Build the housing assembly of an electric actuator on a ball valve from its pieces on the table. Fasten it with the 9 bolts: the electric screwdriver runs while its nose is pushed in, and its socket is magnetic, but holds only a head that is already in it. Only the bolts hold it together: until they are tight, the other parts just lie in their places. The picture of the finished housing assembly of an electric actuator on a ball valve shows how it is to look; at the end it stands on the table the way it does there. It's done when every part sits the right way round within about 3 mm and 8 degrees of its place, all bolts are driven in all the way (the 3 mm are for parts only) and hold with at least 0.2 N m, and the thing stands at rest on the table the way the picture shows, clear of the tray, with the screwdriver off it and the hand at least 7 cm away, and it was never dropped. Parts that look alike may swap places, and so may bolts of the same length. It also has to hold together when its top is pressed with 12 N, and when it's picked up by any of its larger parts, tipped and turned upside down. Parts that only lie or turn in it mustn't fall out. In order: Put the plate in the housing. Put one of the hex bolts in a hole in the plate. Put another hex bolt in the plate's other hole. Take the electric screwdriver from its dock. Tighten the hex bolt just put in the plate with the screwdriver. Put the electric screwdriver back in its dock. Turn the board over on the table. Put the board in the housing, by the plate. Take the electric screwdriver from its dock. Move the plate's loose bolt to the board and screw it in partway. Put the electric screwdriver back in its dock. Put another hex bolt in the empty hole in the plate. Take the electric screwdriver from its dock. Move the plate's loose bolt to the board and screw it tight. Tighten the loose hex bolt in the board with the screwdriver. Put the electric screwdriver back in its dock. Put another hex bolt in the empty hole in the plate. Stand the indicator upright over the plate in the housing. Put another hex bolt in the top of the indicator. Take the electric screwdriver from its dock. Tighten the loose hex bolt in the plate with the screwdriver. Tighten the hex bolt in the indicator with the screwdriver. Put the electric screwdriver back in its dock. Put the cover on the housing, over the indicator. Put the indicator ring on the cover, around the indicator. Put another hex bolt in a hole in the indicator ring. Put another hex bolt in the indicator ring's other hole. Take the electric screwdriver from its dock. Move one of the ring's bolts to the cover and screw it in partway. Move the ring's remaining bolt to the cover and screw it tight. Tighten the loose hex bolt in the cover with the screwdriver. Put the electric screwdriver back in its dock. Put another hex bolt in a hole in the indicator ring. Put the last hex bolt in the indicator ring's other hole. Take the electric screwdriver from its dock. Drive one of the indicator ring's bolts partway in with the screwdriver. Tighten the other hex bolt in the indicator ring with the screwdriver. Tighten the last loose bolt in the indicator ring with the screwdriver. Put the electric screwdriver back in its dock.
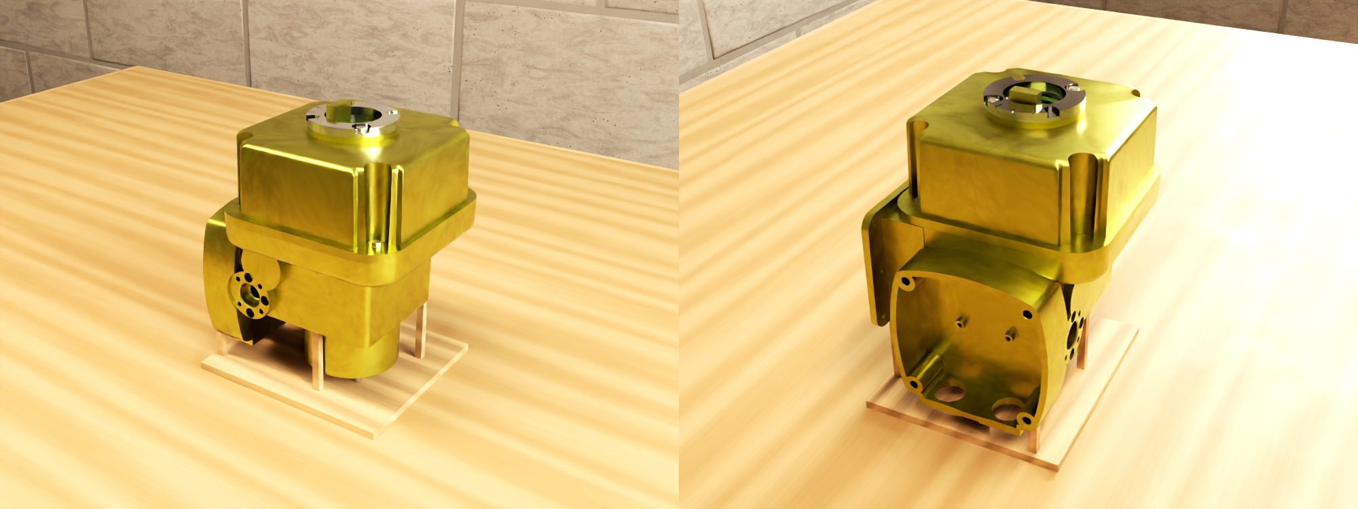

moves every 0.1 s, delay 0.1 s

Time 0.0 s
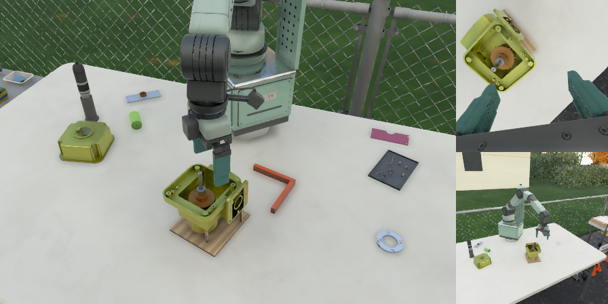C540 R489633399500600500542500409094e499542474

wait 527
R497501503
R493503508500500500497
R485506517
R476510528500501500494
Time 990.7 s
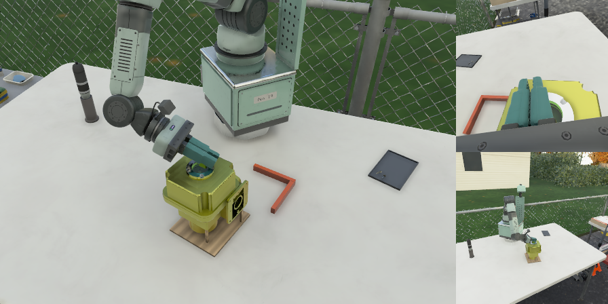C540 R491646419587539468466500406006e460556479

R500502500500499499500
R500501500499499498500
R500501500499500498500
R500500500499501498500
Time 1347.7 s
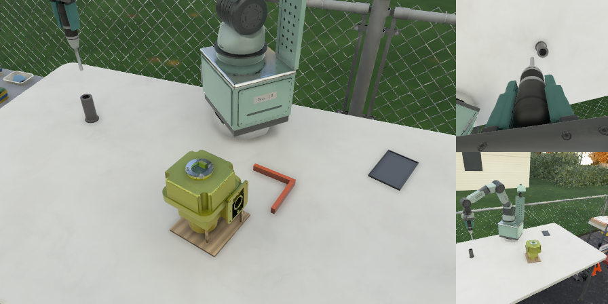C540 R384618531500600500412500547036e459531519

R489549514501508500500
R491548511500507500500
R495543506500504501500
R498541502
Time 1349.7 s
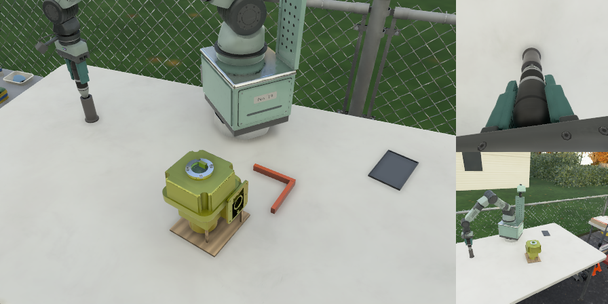C540 R379663537500600501418499558036e438551518

R500504500
R500504500
R501503500
R501503499
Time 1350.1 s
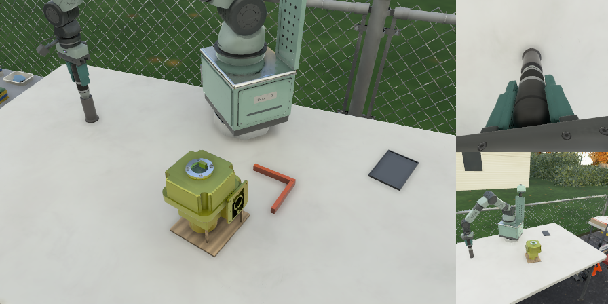C540 R379665537500600501418500558036e437552518

R500502500
R499502500
R500499500
hold
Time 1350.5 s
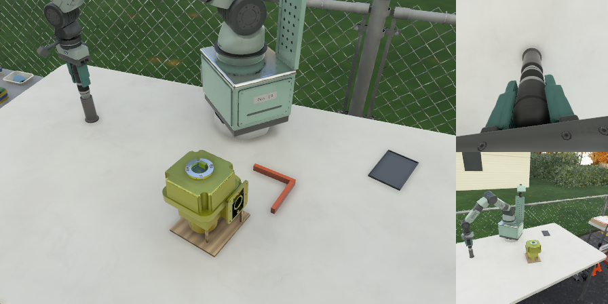C540 R379666538500600501418500558036e437553518

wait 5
R499500500500500500518
hold
hold
hold
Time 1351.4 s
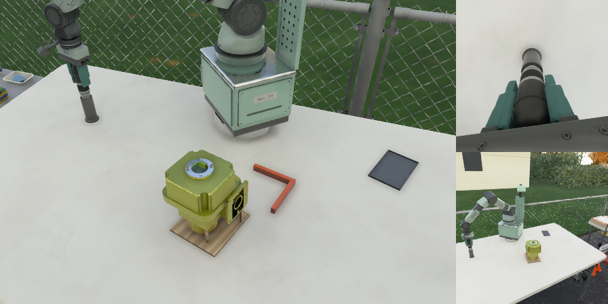C540 R379666537500600501418500558039e437553518

hold
hold
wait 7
R500497500
R501491500
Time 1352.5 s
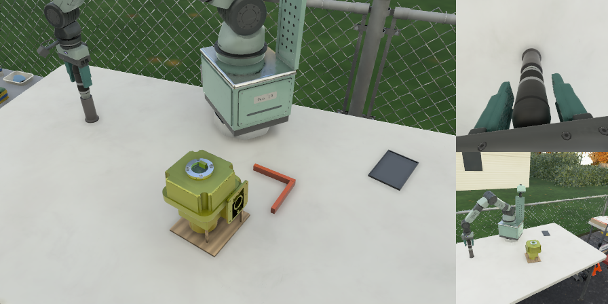C540 R379666538500600501418499558054e437553518

R501480500
R500467500
R499461500
R499463500
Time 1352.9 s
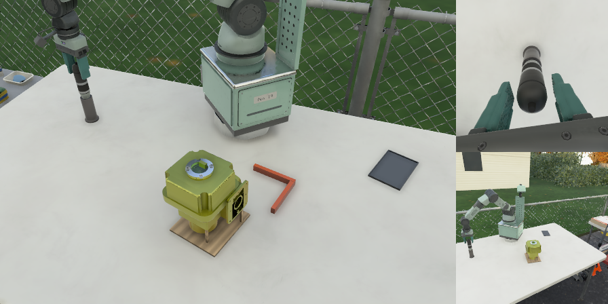C540 R379656538500600501418499558054e440549518

R500473501
R500480501
R500489501
R500495500
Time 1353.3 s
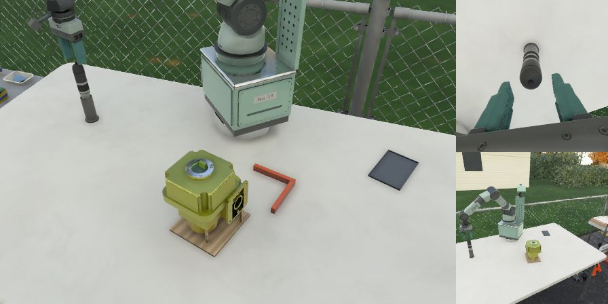C540 R379645538500600501418499558054e445543518

hold
hold
hold
hold
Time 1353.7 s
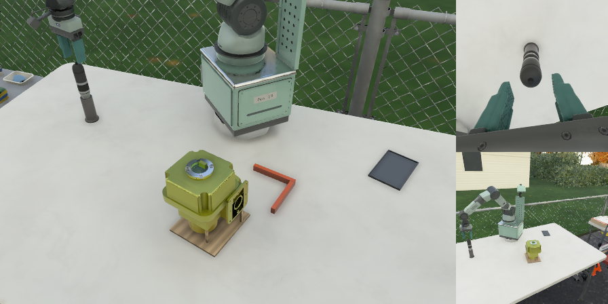C540 R379644538500600501418499558054e445542518

hold
hold
hold
hold
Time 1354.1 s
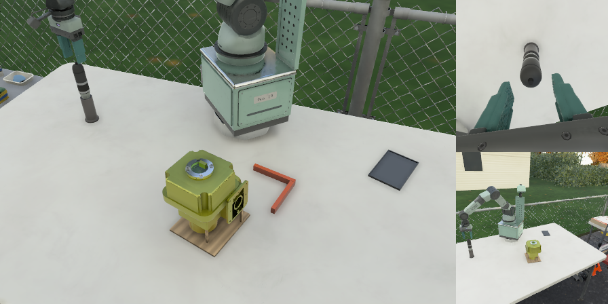C540 R379644538500600501418499558054e445543518

hold
hold
hold
hold
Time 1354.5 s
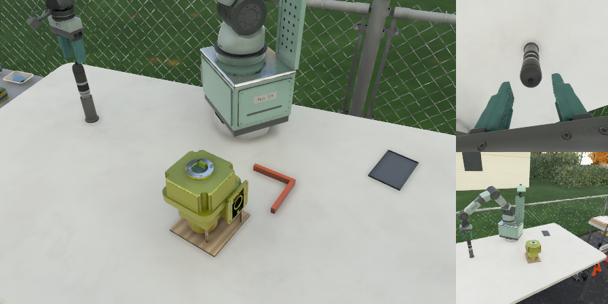C540 R379645538500600501418499558054e445543518

done
